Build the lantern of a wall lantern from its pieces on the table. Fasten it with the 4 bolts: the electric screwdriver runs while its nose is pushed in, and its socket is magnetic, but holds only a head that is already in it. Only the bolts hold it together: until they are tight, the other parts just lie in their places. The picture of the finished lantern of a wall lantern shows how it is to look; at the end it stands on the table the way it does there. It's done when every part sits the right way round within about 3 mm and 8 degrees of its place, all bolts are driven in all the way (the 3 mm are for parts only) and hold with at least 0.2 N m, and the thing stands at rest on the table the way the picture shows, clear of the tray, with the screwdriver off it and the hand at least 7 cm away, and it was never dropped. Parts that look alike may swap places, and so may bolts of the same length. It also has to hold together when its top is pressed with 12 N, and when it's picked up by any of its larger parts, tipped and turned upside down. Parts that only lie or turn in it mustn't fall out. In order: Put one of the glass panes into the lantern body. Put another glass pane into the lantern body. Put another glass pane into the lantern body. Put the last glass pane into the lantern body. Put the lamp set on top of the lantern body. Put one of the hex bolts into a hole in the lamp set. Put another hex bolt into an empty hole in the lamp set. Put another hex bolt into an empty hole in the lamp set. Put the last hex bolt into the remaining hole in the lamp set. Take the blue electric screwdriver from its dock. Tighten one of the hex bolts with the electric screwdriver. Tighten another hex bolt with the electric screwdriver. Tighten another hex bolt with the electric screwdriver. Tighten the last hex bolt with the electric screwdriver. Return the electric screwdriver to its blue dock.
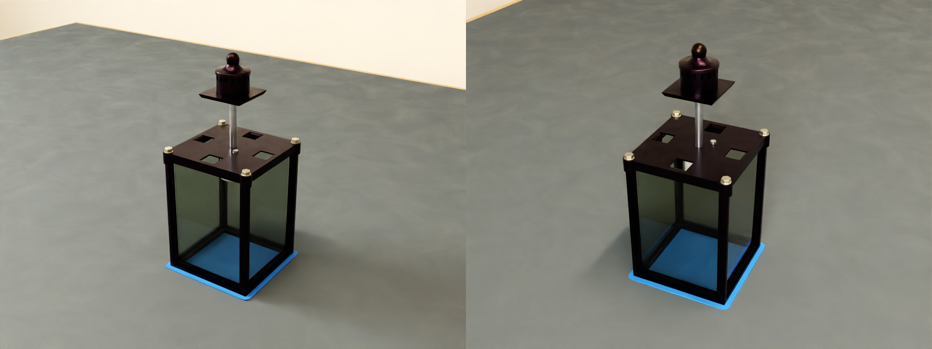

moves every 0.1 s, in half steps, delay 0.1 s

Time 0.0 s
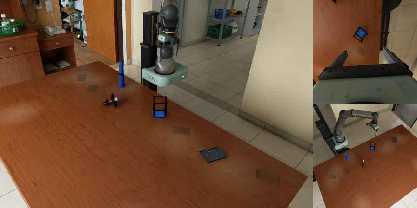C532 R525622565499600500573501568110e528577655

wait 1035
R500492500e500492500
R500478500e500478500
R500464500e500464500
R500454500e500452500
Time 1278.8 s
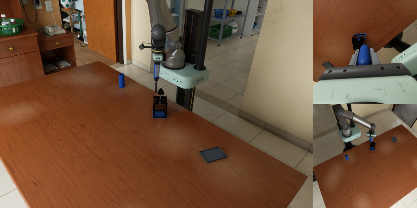C532 R512651570499600499497501600031e503552650

hold
hold
hold
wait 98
R498498502
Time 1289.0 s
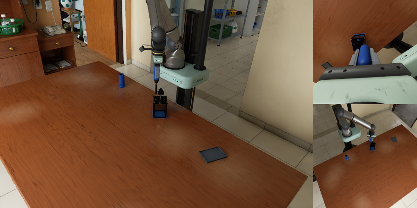C532 R512651570499600499497501600031e503552650

R492500500
R488502499500500502500
R490504500
R496506501
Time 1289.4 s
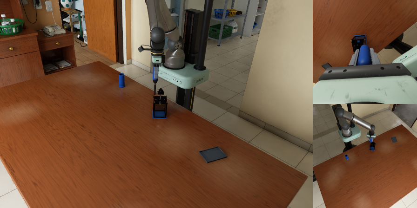C532 R510652570498600499497501600031e502552650

hold
hold
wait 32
R498500500
hold
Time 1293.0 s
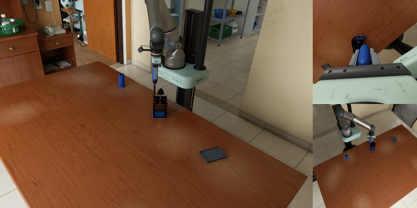C532 R510652570498600499497501600031e502552650

R500498500
hold
hold
hold
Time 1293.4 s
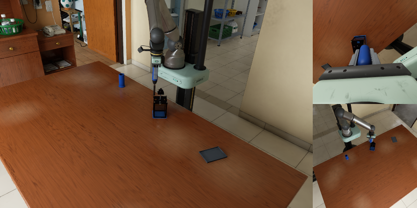C532 R510652570498600499497501600031e502552650

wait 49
R500500500
R500504500
R500510500e498514500
R500510500
hold
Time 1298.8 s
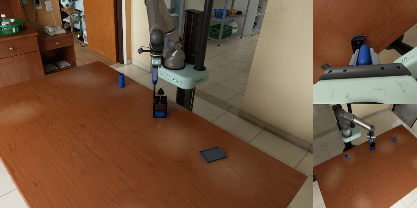C532 R510654570498600499497501600031e502554649

hold
hold
hold
hold
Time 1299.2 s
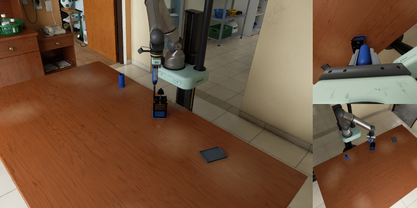C532 R510654570498600499497501600031e502554649

hold
hold
hold
hold
